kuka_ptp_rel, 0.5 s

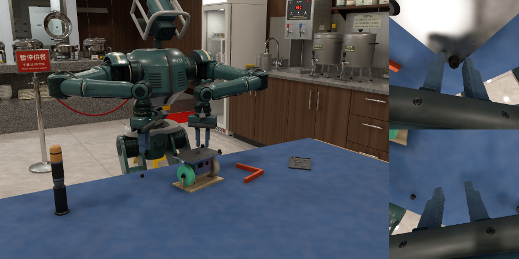R joints 87 56 -90 111 -92 88 9, 430 -245 182, 0 0 -100, 71 -71 0, 30. L joints 84 23 -96 112 -98 84 44, 365 36 136, 0 0 -100, -71 -70 0, 26. Torso joints 394. Base. Camera 1632 -723 590, -84 48 -26, 50 87 -1

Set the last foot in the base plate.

R: PTP_REL {A1 -1.81, A2 2.80, A3 -0.39, A4 10.19, A5 -2.01, A6 -0.86, A7 7.42}
R: GRIP(32.5)
L: PTP_REL {A1 2.60, A2 0.17, A3 2.57, A4 0.97, A5 3.51, A6 2.49, A7 0.33}
